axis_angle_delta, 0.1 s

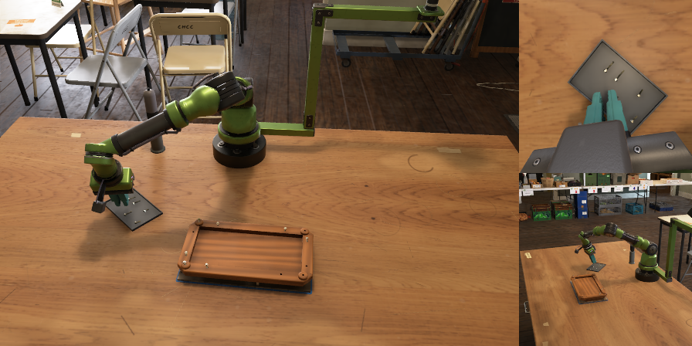R 302 -285 47, -36 -5 -93, -15 99 1, 10. Camera 1166 121 830, -79 -4 -61, -6 100 1

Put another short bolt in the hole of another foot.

position: 0.1 1.5 0.2; rotation: 0.03 0.47 -0.88 17.0; gripper: 1.5
